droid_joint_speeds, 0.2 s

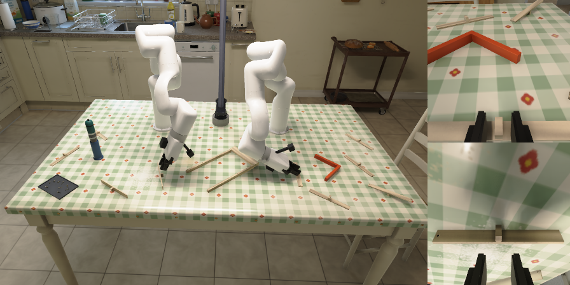R joints 31 12 -9 132 -37 44 -58, 495 -242 76, 14 -43 -89, 95 31 0, 24. L joints 54 34 -30 129 -47 61 151, 454 346 31, 5 89 -45, 100 -6 0, 24. Camera 1507 12 891, -82 -3 -57, -4 100 1

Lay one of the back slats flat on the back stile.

[0.00, 0.00, 0.00, 0.00, 0.00, 0.00, 0.00, 0.73, 0.00, 0.00, 0.00, 0.00, 0.00, 0.00, 0.00, 0.73]
